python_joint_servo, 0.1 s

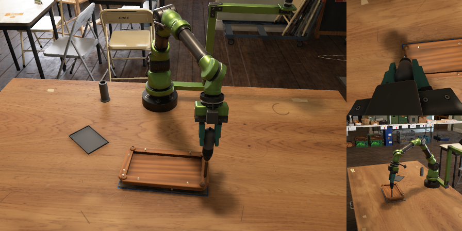R joints -12 29 19 77 -38 74 11, 490 199 211, 25 1 -97, 3 -100 0, 35. Camera 1166 121 830, -79 -4 -61, -6 100 1
arm.servo_j([-0.206, 0.514, 0.326, 1.336, -0.656, 1.294, 0.186])
arm.gripper.move(0.035)

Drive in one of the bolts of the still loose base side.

arm.servo_j([-0.205, 0.520, 0.327, 1.342, -0.652, 1.290, 0.187])
arm.gripper.move(0.025)
